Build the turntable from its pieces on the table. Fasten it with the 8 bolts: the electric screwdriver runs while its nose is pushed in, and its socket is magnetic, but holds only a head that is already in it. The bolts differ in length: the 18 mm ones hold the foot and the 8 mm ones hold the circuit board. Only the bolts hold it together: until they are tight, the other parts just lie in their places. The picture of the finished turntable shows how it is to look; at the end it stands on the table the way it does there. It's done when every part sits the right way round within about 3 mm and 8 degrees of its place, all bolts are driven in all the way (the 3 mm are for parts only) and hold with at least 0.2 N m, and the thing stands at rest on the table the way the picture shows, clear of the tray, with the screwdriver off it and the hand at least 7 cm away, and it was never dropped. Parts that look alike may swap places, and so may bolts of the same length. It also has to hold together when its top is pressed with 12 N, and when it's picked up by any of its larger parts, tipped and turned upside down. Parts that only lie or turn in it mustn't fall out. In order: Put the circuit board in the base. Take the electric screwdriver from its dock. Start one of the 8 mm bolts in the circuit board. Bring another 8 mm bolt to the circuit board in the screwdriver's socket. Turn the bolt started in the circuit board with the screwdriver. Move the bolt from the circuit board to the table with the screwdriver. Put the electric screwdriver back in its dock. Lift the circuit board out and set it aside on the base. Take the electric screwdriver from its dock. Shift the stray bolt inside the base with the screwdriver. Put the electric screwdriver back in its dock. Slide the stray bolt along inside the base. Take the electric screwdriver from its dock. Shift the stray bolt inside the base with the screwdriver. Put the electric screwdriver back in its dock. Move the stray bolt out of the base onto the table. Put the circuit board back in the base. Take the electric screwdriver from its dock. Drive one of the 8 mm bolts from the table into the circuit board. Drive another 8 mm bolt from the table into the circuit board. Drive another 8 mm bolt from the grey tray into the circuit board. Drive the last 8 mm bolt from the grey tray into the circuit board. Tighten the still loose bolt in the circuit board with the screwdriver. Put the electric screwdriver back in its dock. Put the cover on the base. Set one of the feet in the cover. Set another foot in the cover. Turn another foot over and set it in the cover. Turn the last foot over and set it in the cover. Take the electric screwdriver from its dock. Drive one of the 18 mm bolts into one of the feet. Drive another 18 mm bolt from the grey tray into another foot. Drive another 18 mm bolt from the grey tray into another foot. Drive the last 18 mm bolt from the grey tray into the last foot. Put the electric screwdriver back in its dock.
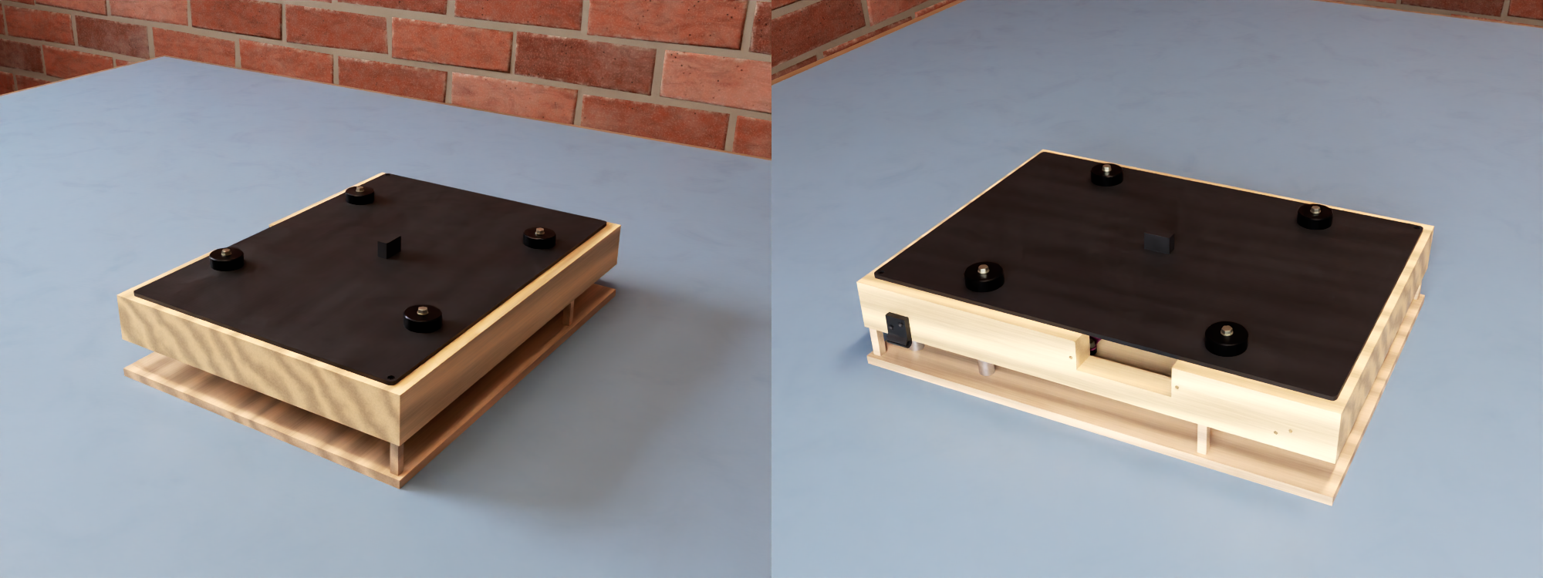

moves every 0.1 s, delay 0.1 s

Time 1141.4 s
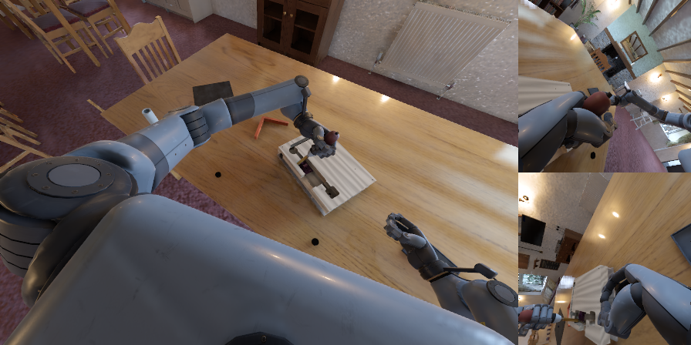C562 R594631281426498567554557562000t518539607i524550609m506543572r487541564e588575159 L548608320488504401405472510000t538441605i524463570m506464569r487467563e456582324 E521562

Li497492486m503489490r503489490
Li497492487m503489490r503489490
Li497492487m503489490r503489490
Li497492487m503489491r503489490
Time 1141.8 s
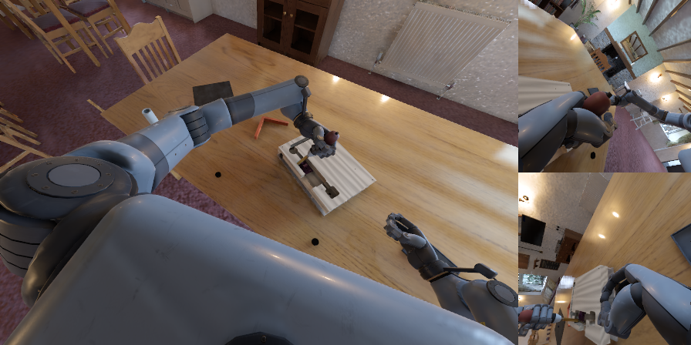C562 R594631281426498567554557562000t518539607i524550609m506543572r487541564e588575159 L548608320488504401405472510000t538441605i524463570m506464569r487467563e456582324 E521562

Li497492487m503489491r503489490
Li497492486m503489491r503489490
Li497492486m503489491r503489490
Li497492487m503489490r503489490
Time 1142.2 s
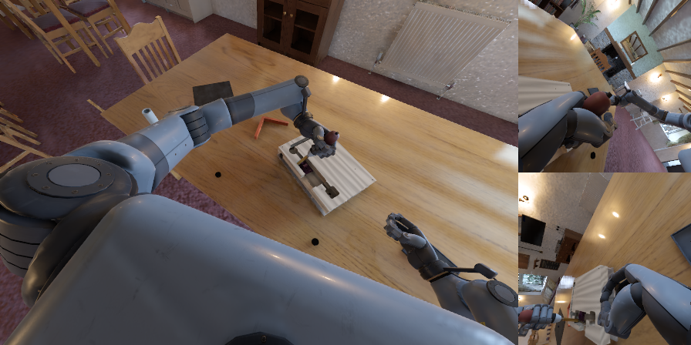C562 R594631281426498567554557562000t518539607i524550609m506543572r487541564e588575159 L548608320488504401405472510000t538441605i524463570m506464569r487467563e456582324 E521562

Li497492487m503489490r503489490
Li497492487m503489490r503489490
Li497492486m503489491r503489490
Li497492486m503489491r503489490
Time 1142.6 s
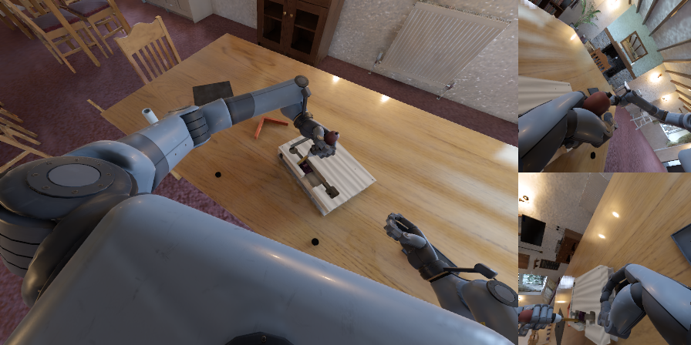C562 R594631281426498567554557562000t518539607i524550609m506543572r487541564e588575159 L548608320488504401405472510000t538441605i524463570m506464569r487467563e456582324 E521562

Li497492487m503489491r503489490
Li497492487m503489491r503489490
Li497492487m503489491r503489490
Li497492486m503489490r503489490
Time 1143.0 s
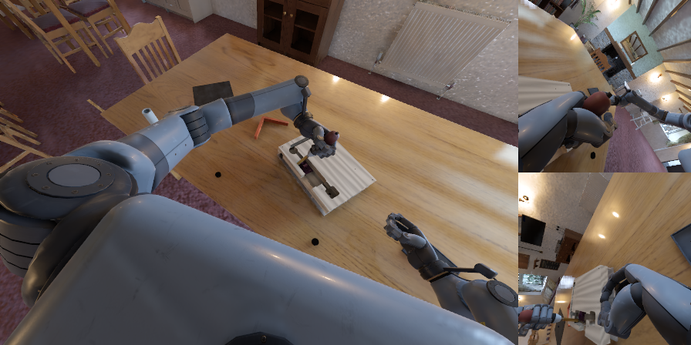C562 R594631281426498567554557562000t518539607i524550609m506543572r487541564e588575159 L548608320488504401405472510000t538441605i524463570m506464569r487467563e456582324 E521562

Li497492486m503489490r503489490
Li497492487m503489490r503489490
Li497492487m503489491r503489490
Li497492487m503489491r503489490
Li497492487m503489491r503489490
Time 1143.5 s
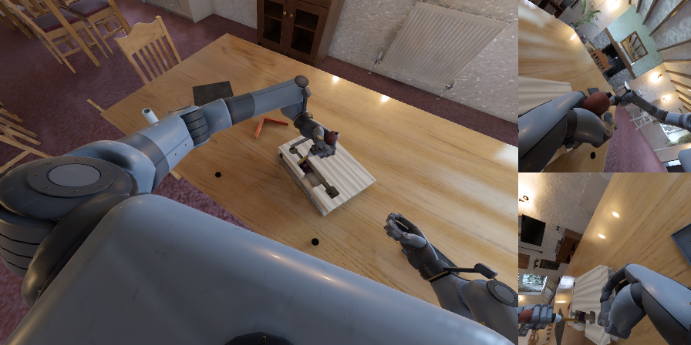C562 R594631281426498567554557562000t518539607i524550609m506543572r487541564e588575159 L548608320488504401405472510000t538441605i524463570m506464569r487467563e456582324 E521562

Li497492486m503489490r503489490
Li497492486m503489490r503489490
Li497492487m503489490r503489490
Li497492487m503489491r503489490
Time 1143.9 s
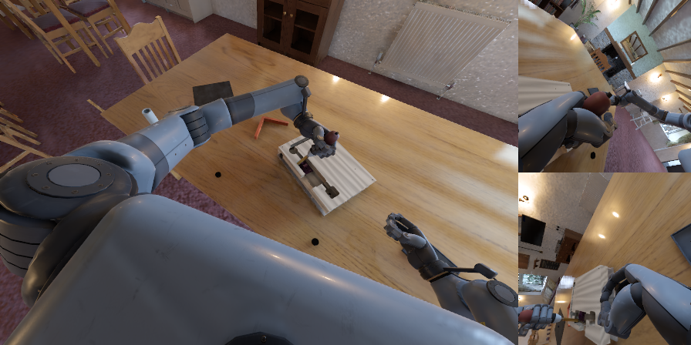C562 R594631281426498567554557562000t518539607i524550609m506543572r487541564e588575159 L548608320488504401405472510000t538441605i524463570m506464569r487467563e456582324 E521562

Li497492487m503489491r503489490
Li497492487m503489491r503489490
Li497492486m503489491r503489490
Li497492486m503489490r503489490
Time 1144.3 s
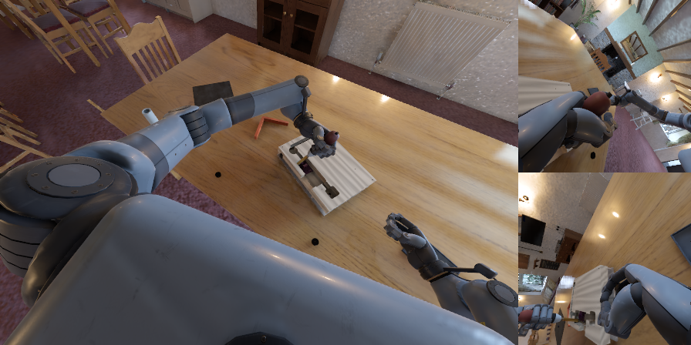C562 R594631281426498567554557562000t518539607i524550609m506543572r487541564e588575159 L548608320488504401405472510000t538441605i524463570m506464569r487467563e456582324 E521562

Li497492487m503489490r503489490
L499499501500499499500i497492487m503489490r503489490
L499498501499499499500i497492487m503489491r503489490
L498497503498500498500i497492487m503489491r503489490
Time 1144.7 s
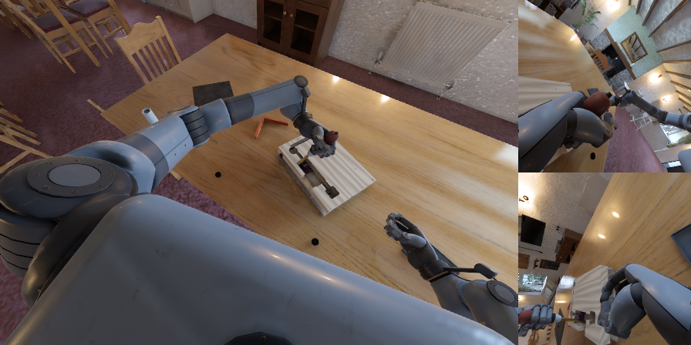C562 R594631281426498567554557562000t518539607i524550609m506543572r487541564e588575159 L548608320489503401404473509000t538441605i524463570m506464569r487467563e455582324 E521562

L496496506496500497500i497492486m503489491r503489490
L496495508495499496500i497492486m503489491r503489490
L495495509494499496500i497492486m503489491r503489490
L495495509494499497500i497492487m503489491r503489490
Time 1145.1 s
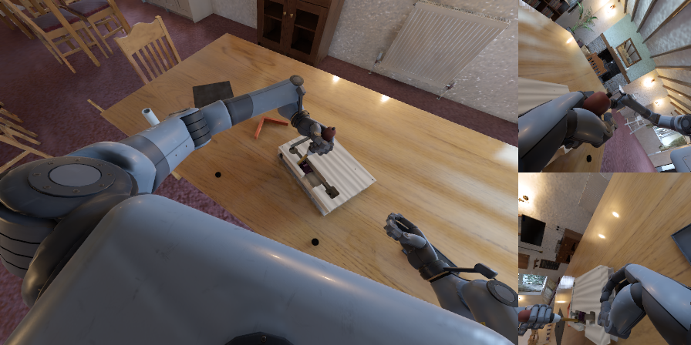C562 R594631281426498567554557562000t518539607i524550609m506543572r487541564e588575159 L546606323490496401403479510000t538441605i524463570m506464569r487467563e456584323 E521562

L495496508495500497500i497492487m503489490r503489490
L495497508495500497500i497492487m503489490r503489490
L496498508495499497500i497492486m503489490r503489490e506498500
L496498507496499497500i497492486m503489491r503489490
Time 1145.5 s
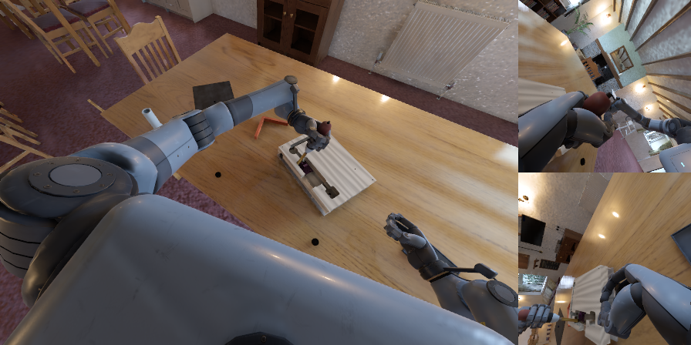C562 R594631281426498567554557562000t518539607i524550609m506543572r487541564e588575159 L544605327491487401402484511000t538441605i524463570m506464569r487467563e459584323 E521562

L496499506496500497500i497492487m503489491r503489490
L497499504i497492487m503489491r503489490
L499499501499500500500i497492487m503489491r503489490
Li497492486m503489490r503489490
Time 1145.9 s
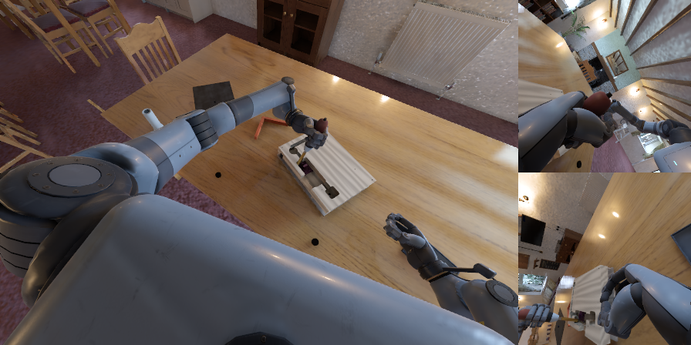C562 R594631281426498567554557562000t518539607i524550609m506543572r487541564e588575159 L543604329491484402402487512000t538441605i524463570m506464569r487467563e460584322 E521562

Li497492486m503489490r503489490
Li497492486m503489491r503489490
Li497492487m503489491r503489490
Li497492487m503489491r503489490
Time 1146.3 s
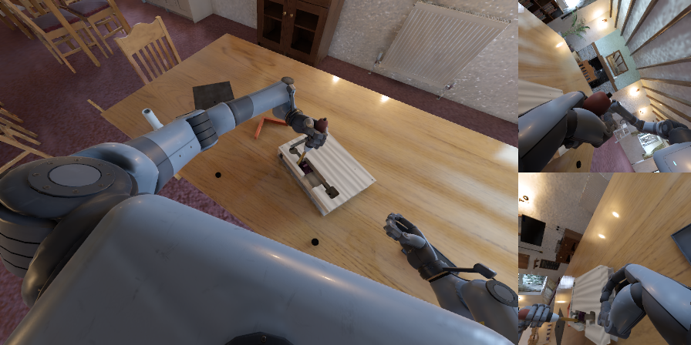C562 R594631281426498567554557562000t518539607i524550609m506543572r487541564e588575159 L543604329491484402402487512000t538441605i524463570m506464569r487467563e460584322 E521562

Li497492487m503489491r503489490
Li497492486m503489491r503489490
Li497492486m503489490r503489490
Li497492487m503489490r503489490
Li497492487m503489490r503489490
Li497492487m503489491r503489490
Li497492487m503489491r503489490
Li497492486m503489491r503489490
Li497492486m503489491r503489490
Li497492487m503489491r503489490
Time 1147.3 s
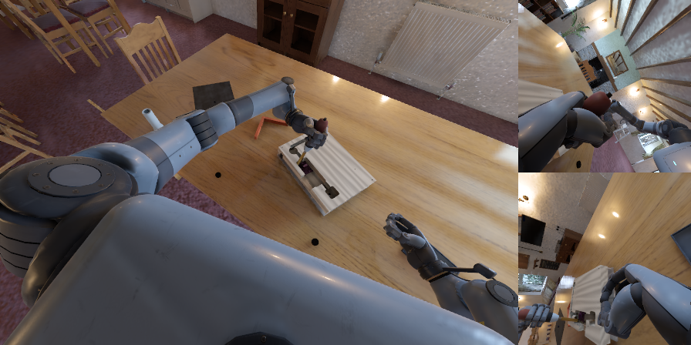C562 R594631281426498567554557562000t518539607i524550609m506543572r487541564e588575159 L543604329491484402402487512000t538441605i524463570m506464569r487467563e460584322 E521562

Li497492487m503489490r503489490
Li497492487m503489490r503489490
Li497492486m503489490r503489490
Li497492486m503489491r503489490
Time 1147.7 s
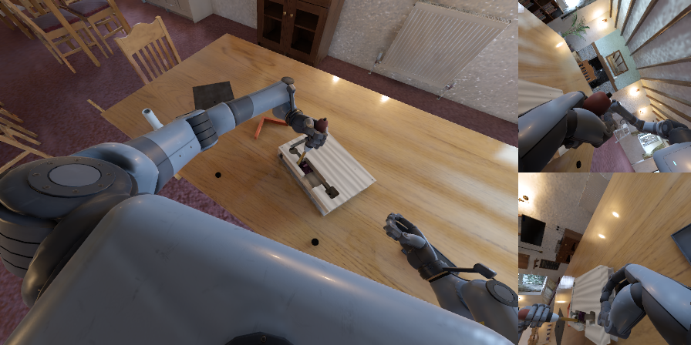C562 R594631281426498567554557562000t518539607i524550609m506543572r487541564e588575159 L543604329491484402402487512000t538441605i524463570m506464569r487467563e460584322 E521562

Li497492487m503489491r503489490
Li497492487m503489491r503489490
Li497492487m503489491r503489490
Li497492486m503489491r503489490
Li497492486m503489490r503489490
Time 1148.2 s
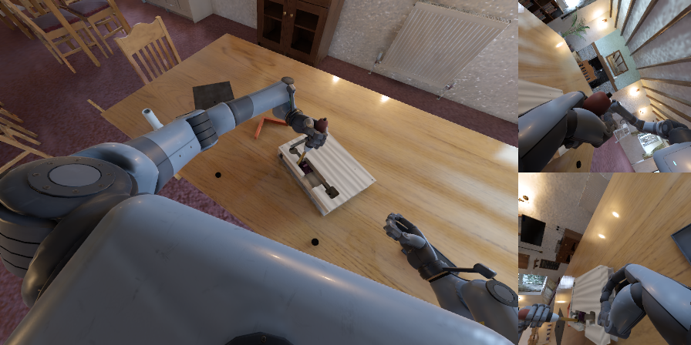C562 R594631281426498567554557562000t518539607i524550609m506543572r487541564e588575159 L543604329491484402402487512000t538441605i524463570m506464569r487467563e460584322 E521562

Li497492486m503489490r503489490
Li497492487m503489490r503489490
Li497492487m503489491r503489490
Li497492487m503489491r503489490
Li497492487m503489491r503489490
Li497492486m503489491r503489490
Li497492486m503489491r503489490
Li497492487m503489490r503489490
Li497492487m503489490r503489490
Li497492487m503489490r503489490
Li497492486m503489491r503489490
Li497492486m503489491r503489490
Li497492487m503489491r503489490
Li497492487m503489491r503489490
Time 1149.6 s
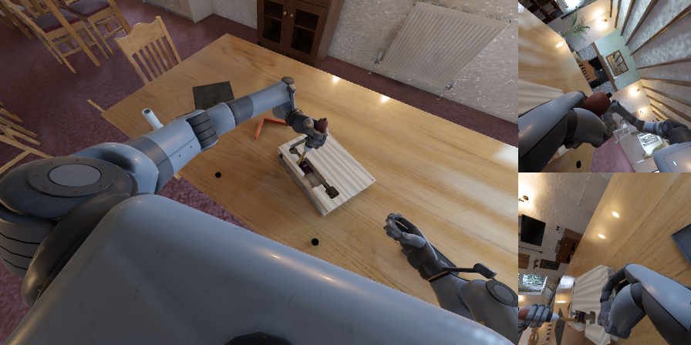C562 R594631281426498567554557562000t518539607i524550609m506543572r487541564e588575159 L543604329491484402402487512000t538441605i524463570m506464569r487467563e460584322 E521562

Li497492487m503489490r503489490
Li497492486m503489490r503489490
Li497492486m503489490r503489490
Li497492487m503489491r503489490
Li497492487m503489491r503489490
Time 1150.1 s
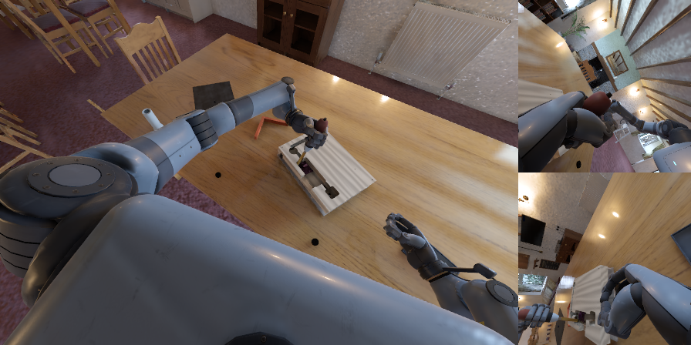C562 R594631281426498567554557562000t518539607i524550609m506543572r487541564e588575159 L543604329491484402402487512000t538441605i524463570m506464569r487467563e460584322 E521562

Li497492487m503489491r503489490
Li497492486m503489491r503489490
Li497492486m503489491r503489490
Li497492487m503489490r503489490
Li497492487m503489490r503489490
Li497492487m503489490r503489490
Li497492486m503489491r503489490
Li497492486m503489491r503489490
Li497492487m503489491r503489490
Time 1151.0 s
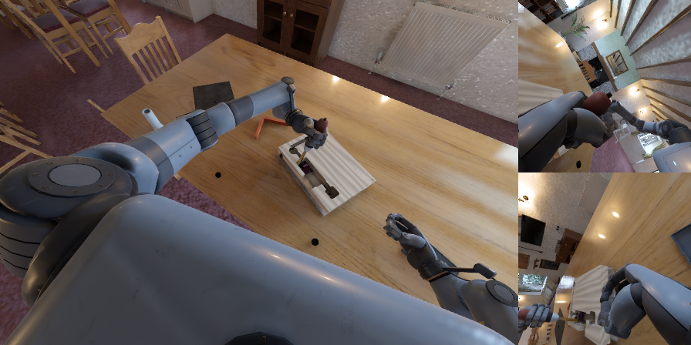C562 R594631281426498567554557562000t518539607i524550609m506543572r487541564e588575159 L543604329491484402402487512000t538441605i524463570m506464569r487467563e460584322 E521562

Li497492487m503489491r503489490
Li497492487m503489490r503489490
Li497492486m503489490r503489490
Li497492486m503489490r503489490
Li497492487m503489491r503489490
Li497492487m503489491r503489490
Li497492487m503489491r503489490
Li497492486m503489491r503489490
Li497492486m503489490r503489490
Li497492487m503489490r503489490
Li497492487m503489490r503489490
Li497492487m503489491r503489490
Li497492487m503489491r503489490
Li497492486m503489491r503489490
Li497492486m503489491r503489490
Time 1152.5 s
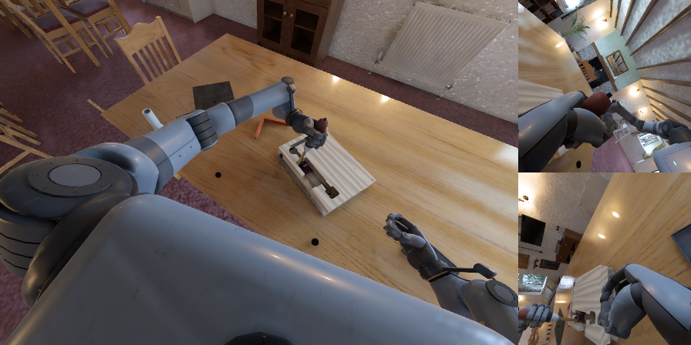C562 R594631281426498567554557562000t518539607i524550609m506543572r487541564e588575159 L543604329491484402402487512000t538441605i524463570m506464569r487467563e460584322 E521562

Li497492487m503489490r503489490
Li497492487m503489490r503489490
Li497492487m503489490r503489490
Li497492487m503489491r503489490
Li497492486m503489491r503489490
Li497492486m503489491r503489490
Li497492487m503489491r503489490
Li497492487m503489491r503489490
Li497492487m503489490r503489490
Li497492486m503489490r503489490
Li497492486m504489490r503489490
Li497492487m504489491r503489490
Li497492487m503489491r503489490
Li497492487m503489491r503489490
Li497492486m503489490r503489490
Li497492486m504489490r503489490
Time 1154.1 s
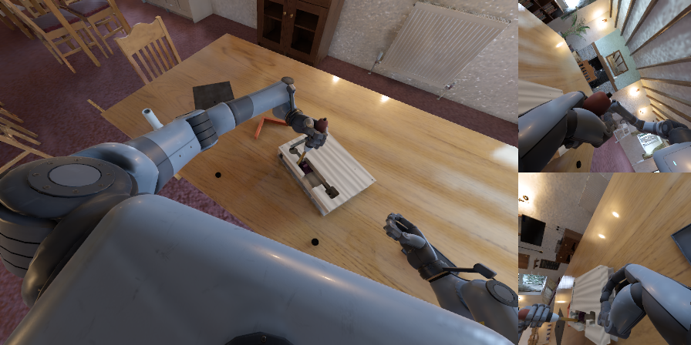C562 R594631281426498567554557562000t518539607i524550609m506543572r487541564e588575159 L543604329491484402402487512000t538441605i524463570m506464569r487467563e460584322 E521562

Li497492487m504489490r503489490
Li497492487m504489491r503489490
Li497492487m503489491r503489490
Li497492486m503489491r503489490
Li497492486m503489491r503489490
Li497492487m503489490r503489490
Li497492487m504489490r503489490
Li497492487m504489490r503489490
Li497492486m504489491r503489490
Li497492486m504489491r503489490
Li497492487m504489491r503489490
Li497492487m504489491r503489490
Li497492487m504489490r503489490
Li497492486m504489490r503489490
Li497492486m504489490r503489490
Li497492487m504489491r503489490
Li497492487m504489491r503489490
Li497492487m504489491r503489490
Li497492486m504489490r503489490
L500498500i497492486m504489490r503489490
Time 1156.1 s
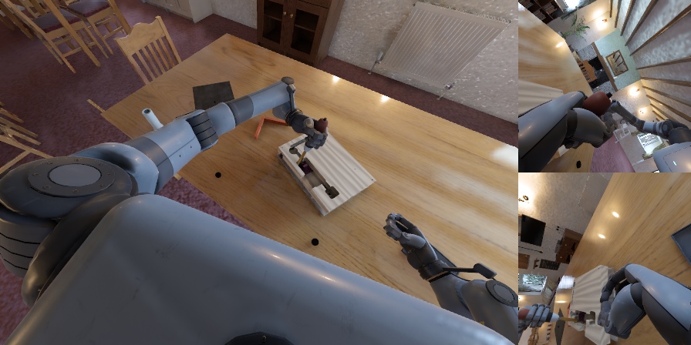C562 R594631281426498567554557562000t518539607i524550609m506543572r487541564e588575159 L543604329491484402402487512000t538441605i524463570m506464569r487467563e460584322 E521562

L500496499i497492487m504489490r503489490
L500494498501500499500i497492487m504489491r503489490
L500494497503500498500i497492487m504489491r503489490
L497495494504500495500i497492487m504489491r503489490
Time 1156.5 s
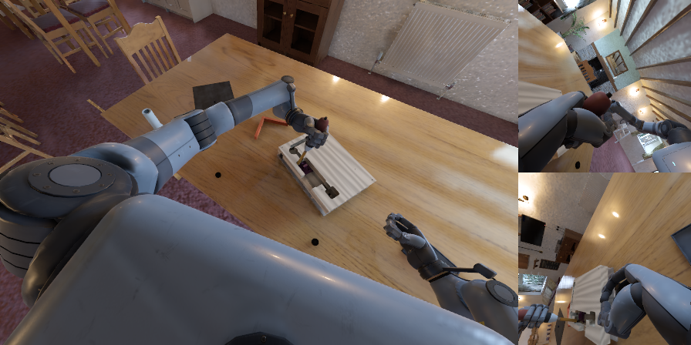C562 R594631281426498567554557562000t518539607i524550609m506543572r487541564e588575159 L543603328490485402401488511000t538441605i524463570m506464569r487467563e459584323 E521562

L494498492505500492500i497492486m504489491r503489490
L493500492505500491500i497492486m504489490r503489490
L494500493504500492500i497492487m504489490r503489490
L495501494503500493500i497492487m504489490r503489490
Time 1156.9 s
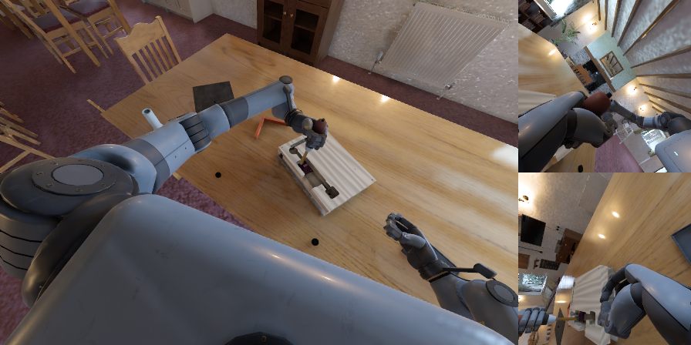C562 R594631281426498567554557562000t518539607i524550609m506543572r487541564e588575159 L540603325489493401401499511000t538441605i524463570m506464569r487467563e455586321 E521562

L496500496503500495500i497492487m504489491r503489490
L498499498i497492487m504489491r503489490
Li497492487m504489491r503489490
Li497492486m504489490r503489490
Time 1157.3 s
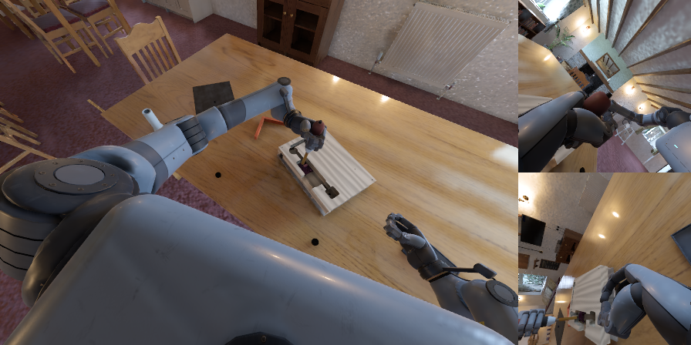C562 R594631281426498567554557562000t518539607i524550609m506543572r487541564e588575159 L539603324489495401401503511000t538441605i524463570m506464569r487467563e453587321 E521562

Li497492486m504489490r503489490
Li497492487m504489490r503489490
Li497492487m504489491r503489490
Li497492487m504489491r503489490
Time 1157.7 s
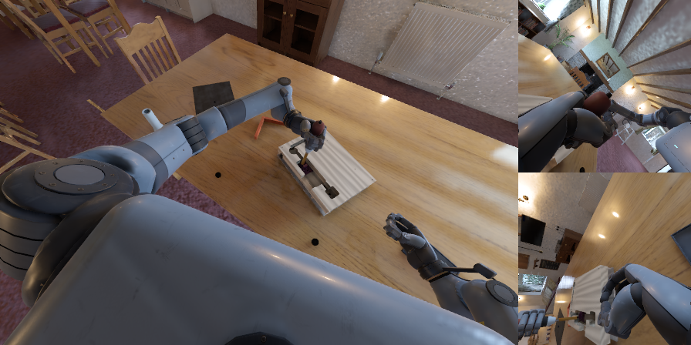C562 R594631281426498567554557562000t518539607i524550609m506543572r487541564e588575159 L539603324489495401401503511000t538441605i524463570m506464569r487467563e453587321 E521562

Li497492487m504489491r503489490
Li497492486m504489490r503489490
Li497492486m504489490r503489490
Li497492487m504489490r503489490
Li497492487m504489491r503489490
Li497492487m504489491r503489490
Li497492487m504489491r503489490
Li497492486m504489490r503489490
Li497492486m504489490r503489490
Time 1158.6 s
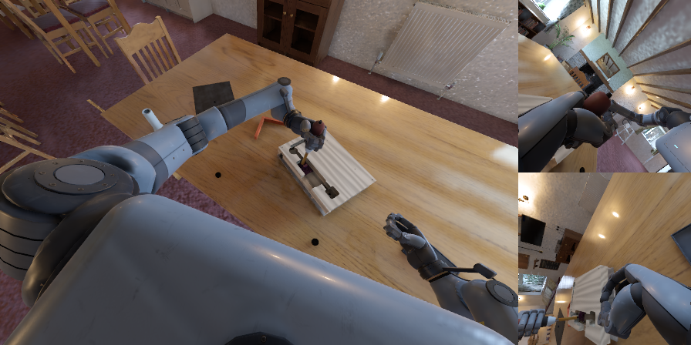C562 R594631281426498567554557562000t518539607i524550609m506543572r487541564e588575159 L539603324489495401401503511000t538441605i524463570m506464569r487467563e453587321 E521562

Li497492487m504489490r503489490
Li497492487m504489491r503489490
Li497492487m504489491r503489490
Li497492487m504489491r503489490
Li497492486m504489490r503489490
Li497492486m504489490r503489490
Li497492487m504489490r503489490
Li497492487m504489491r503489490
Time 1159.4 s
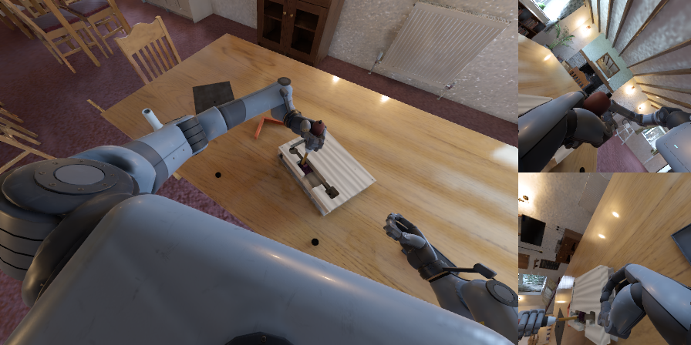C562 R594631281426498567554557562000t518539607i524550609m506543572r487541564e588575159 L539603324489495401401503511000t538441605i524463570m506464569r487467563e453587321 E521562

Li497492487m504489491r503489490
Li497492487m504489491r503489490
Li497492486m504489490r503489490
Li497492486m504489490r503489490
Li497492487m504489490r503489490
Li497492487m504489491r503489490
Li497492487m504489491r503489490
Li497492487m504489491r503489490
Li497492487m504489490r503489490
Li497492486m504489490r503489490
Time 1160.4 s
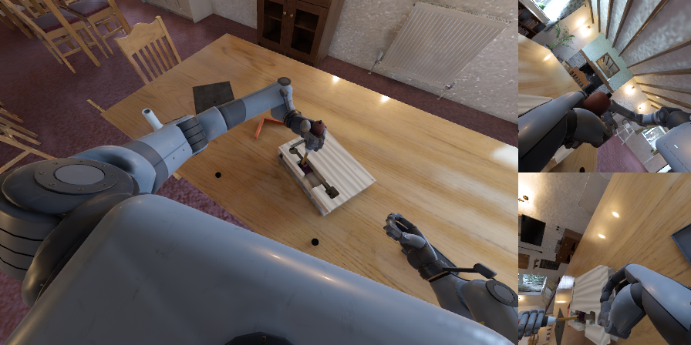C562 R594631281426498567554557562000t518539607i524550609m506543572r487541564e588575159 L539603324489495401401503511000t538441605i524463570m506464569r487467563e453587321 E521562

Li497492486m504489490r503489490
Li497492487m504489491r503489490
Li497492487m504489491r503489490
Li497492487m504489491r503489490
Li497492487m504489490r503489490
Li497492486m504489490r503489490
Li497492486m504489490r503489490
Li497492487m504489491r503489490
Li497492487m504489491r503489490
Li497492487m504489491r503489490
Li497492487m504489490r503489490
Li497492486m504489490r503489490
Li497492486m504489490r503489490
